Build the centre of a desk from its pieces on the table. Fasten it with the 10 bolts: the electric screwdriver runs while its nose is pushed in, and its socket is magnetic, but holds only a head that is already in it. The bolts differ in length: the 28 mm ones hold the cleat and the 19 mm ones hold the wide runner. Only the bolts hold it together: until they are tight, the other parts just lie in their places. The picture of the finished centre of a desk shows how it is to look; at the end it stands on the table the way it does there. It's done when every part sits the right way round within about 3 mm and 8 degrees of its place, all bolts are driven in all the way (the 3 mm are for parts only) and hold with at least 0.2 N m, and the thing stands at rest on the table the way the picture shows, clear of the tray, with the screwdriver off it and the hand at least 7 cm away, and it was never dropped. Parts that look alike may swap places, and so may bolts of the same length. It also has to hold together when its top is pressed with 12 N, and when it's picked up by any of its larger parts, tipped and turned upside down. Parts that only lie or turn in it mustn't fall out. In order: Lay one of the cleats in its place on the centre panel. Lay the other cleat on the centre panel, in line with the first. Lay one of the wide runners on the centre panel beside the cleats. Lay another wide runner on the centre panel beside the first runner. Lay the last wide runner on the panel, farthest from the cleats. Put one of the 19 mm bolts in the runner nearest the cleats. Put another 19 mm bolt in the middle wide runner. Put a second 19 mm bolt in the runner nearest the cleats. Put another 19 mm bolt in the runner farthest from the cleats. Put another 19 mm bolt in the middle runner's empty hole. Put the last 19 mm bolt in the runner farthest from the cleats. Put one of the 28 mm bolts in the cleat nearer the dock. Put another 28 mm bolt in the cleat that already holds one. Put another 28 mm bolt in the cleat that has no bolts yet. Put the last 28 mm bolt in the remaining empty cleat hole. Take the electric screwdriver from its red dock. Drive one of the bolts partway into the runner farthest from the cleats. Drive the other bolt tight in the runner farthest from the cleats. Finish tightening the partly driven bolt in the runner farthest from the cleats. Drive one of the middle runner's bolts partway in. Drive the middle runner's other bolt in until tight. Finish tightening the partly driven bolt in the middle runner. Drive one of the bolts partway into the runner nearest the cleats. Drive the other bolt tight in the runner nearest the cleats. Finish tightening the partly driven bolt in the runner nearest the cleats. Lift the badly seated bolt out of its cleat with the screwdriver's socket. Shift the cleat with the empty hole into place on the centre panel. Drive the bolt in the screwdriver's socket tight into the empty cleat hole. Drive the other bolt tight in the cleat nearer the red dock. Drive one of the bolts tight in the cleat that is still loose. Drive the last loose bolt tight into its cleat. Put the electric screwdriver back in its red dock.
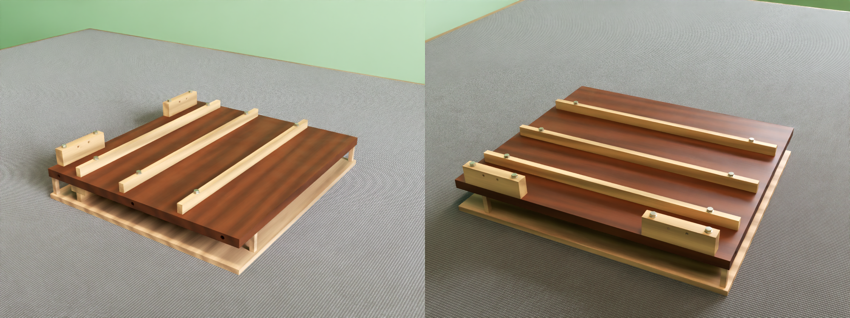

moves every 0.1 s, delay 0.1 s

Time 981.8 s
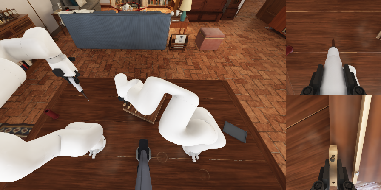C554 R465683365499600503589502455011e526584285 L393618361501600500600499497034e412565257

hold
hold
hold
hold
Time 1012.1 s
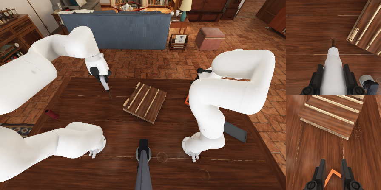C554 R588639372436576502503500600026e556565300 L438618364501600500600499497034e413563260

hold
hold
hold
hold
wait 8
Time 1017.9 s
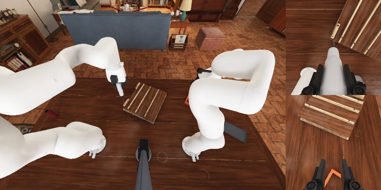C554 R588639372436576502502500600026e556565300 L462626358500600499600500497034e415562263

hold
hold
hold
hold
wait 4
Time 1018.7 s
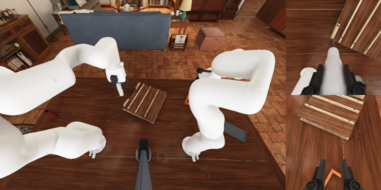C554 R588639372436576502502500600026e556565300 L462626358500600499600500497034e415562263

hold
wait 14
L500499501
L500500502
L500501503
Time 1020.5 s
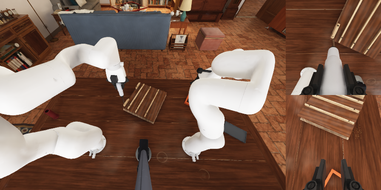C554 R588639372436576502502500600026e556565300 L462626358500600500600500497034e415562263

L499501503
L499500502
hold
hold
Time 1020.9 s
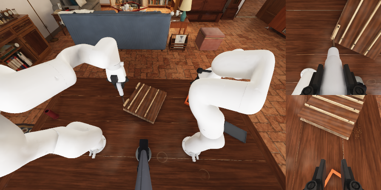C554 R588639372436576502502500600026e556565300 L462627359500600499600500497034e415562263

hold
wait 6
L500500501
hold
L500500501
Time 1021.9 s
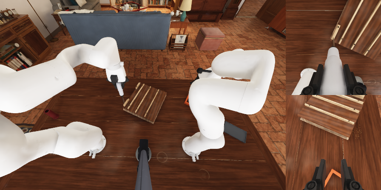C554 R588639372436576502502499600026e556565300 L462627359500600500600500497034e415562264

hold
hold
hold
hold
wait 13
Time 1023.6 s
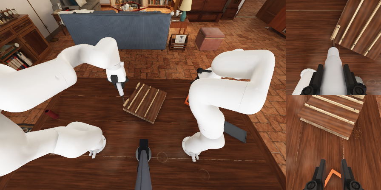C554 R588639372436576502502500600026e556565300 L462627359500600499600500497034e415562264

hold
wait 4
L500500500
hold
L500500500
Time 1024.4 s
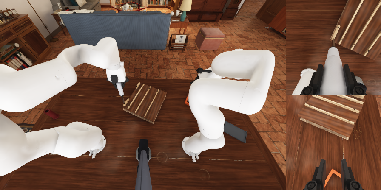C554 R588639372436576502502500600026e556565300 L462627359500600500600500497034e415562264

L500500500
hold
L500500500
hold
L500500500
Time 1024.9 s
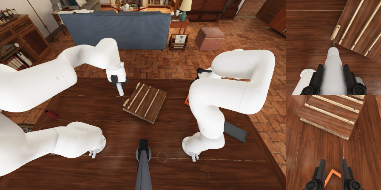C554 R588639372436576502502500600026e556565300 L462628359500600500600500497034e415562264

hold
L500500500
hold
L500500500
hold
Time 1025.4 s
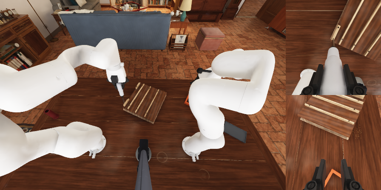C554 R588639372436576502502500600026e556565300 L462628359500600499600500497034e415562264

L500500500
hold
hold
L500500500
hold
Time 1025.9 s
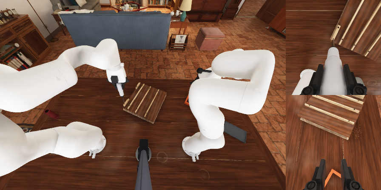C554 R588639372436576502502500600026e556565300 L462629359500600499600500497034e415562264

hold
hold
L500500501
hold
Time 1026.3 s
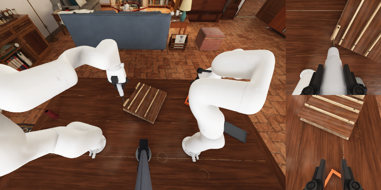C554 R588639372436576502502500600026e556565300 L462629359500600500600500497034e415562264

L500500500
hold
hold
hold
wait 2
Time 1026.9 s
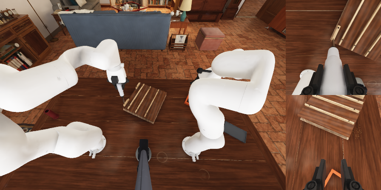C554 R588639372436576502502500600026e556565300 L462629360500600499600500497034e415562264

hold
L500500500
hold
hold
hold
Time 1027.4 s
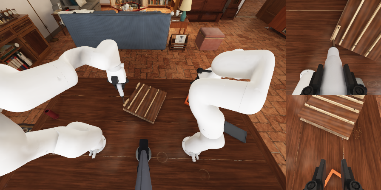C554 R588639372436576502502500600026e556565300 L462630360500600499600500497034e415562264

L500500500
hold
L500500500
L500500500
hold
L500500500
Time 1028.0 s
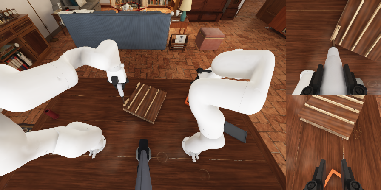C554 R588639372436576502502500600026e556565300 L462630360500600500600500497034e415562264

L500500500
hold
L500500500
L500500500
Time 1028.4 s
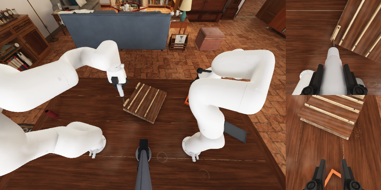C554 R588639372436576502502500600026e556565300 L462631360500600499600500497034e415562264

hold
L500500500
hold
hold
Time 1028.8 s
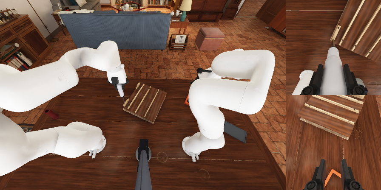C554 R588639372436576502502500600026e556565300 L462631360500600499600500497034e415562264

L500500500
hold
hold
hold
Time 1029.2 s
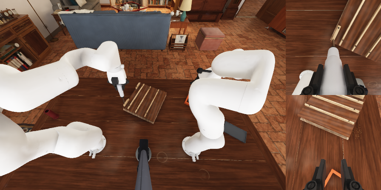C554 R588639372436576502502500600026e556565300 L462631359500600499600500497034e415562264

L500500500
hold
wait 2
L500500500
hold
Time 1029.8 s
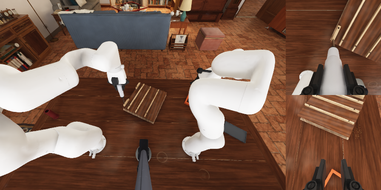C554 R588639372436576502502500600026e556565300 L462632359500600499600500497034e415562264

L500500500
hold
L500500500
hold
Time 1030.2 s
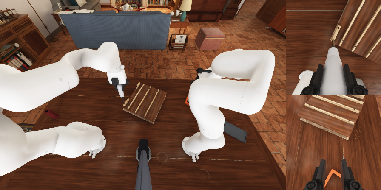C554 R588639372436576502502500600026e556565300 L462632360500600500600500497034e415562264

L500500500
hold
L500500500
L500500500
L500500500
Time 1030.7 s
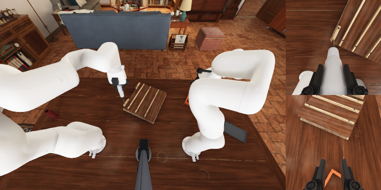C554 R588639372436576502502500600026e556565300 L462633360500600500600500497034e415562264

hold
L500500500
hold
L500500500
L500500500
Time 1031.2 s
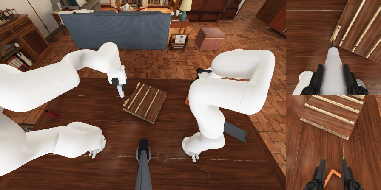C554 R588639372436576502502500600026e556565300 L462633360500600499600500497034e415562264

hold
hold
L500500500
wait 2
L500500500
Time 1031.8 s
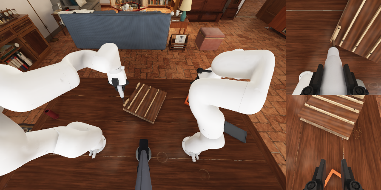C554 R588639372436576502502500600026e556565300 L462634360500600500600500497034e415562264

hold
hold
hold
L500501500
hold
hold
L500500500
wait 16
L500501499
L500502499
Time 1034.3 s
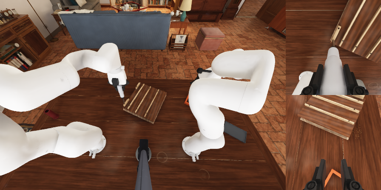C554 R588639372436576502502500600026e556565300 L462634360500600499600500497034e415562264

L500503499
L500504499
hold
L500504499
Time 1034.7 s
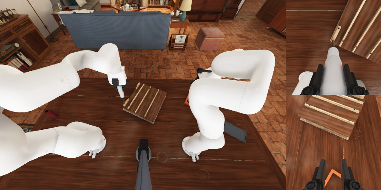C554 R588639372436576502502499600026e556565300 L462634359500600500600500497034e415562264

hold
hold
hold
hold
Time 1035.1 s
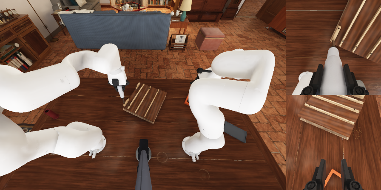C554 R588639372436576502502499600026e556565300 L462634359500600500600500497034e415562264

L499504499
hold
hold
hold
